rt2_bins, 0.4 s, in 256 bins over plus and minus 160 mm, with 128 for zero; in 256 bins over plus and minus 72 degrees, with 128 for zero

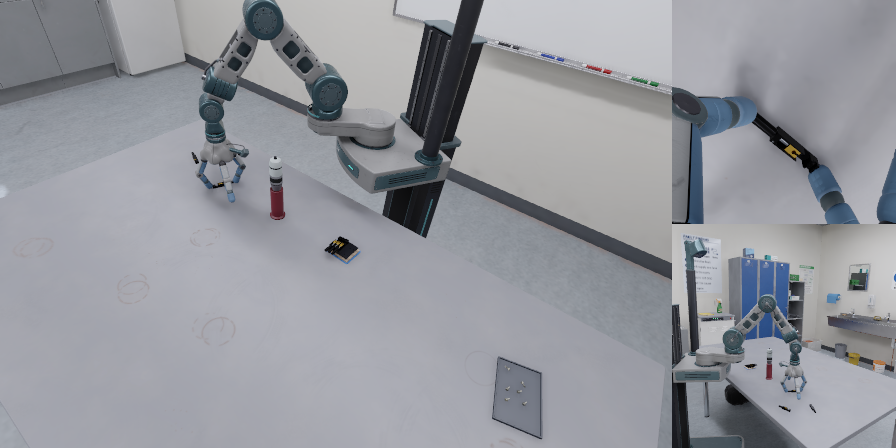R 558 -85 18, 0 1 -100, 100 8 0, 67, tips 0 -42 158, 124 0 138, 0 44 158, -124 0 139. Base. Camera 633 988 785, -32 -67 -67, -93 37 7

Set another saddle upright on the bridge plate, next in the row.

0 128 128 128 128 128 128 172 128 127 128 123 128 133 128 128 127 132 128 130 128 128 128
